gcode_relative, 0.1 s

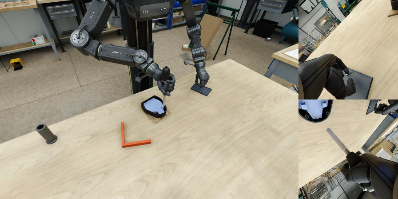R 593 -209 212, 94 -29 -16, 21 90 -39, 0, tips 31 55 85, 16 29 61, 5 28 61, -7 24 59, -19 27 57. L 465 123 29, 3 -2 -100, -98 18 -3, 5, tips 15 -26 91, 15 -52 92, 5 -36 63, -8 -34 55, -18 -33 50. Base. Camera 947 -495 617, -63 34 -70, 49 87 -1

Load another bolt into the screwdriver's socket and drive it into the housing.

T1 G91 G1 X0.0 Y0.3 Z0.1
T2 G91 G1 X-0.5 Y5.4 Z-1.2 A0.2 B0.1 C0.4 S5.7
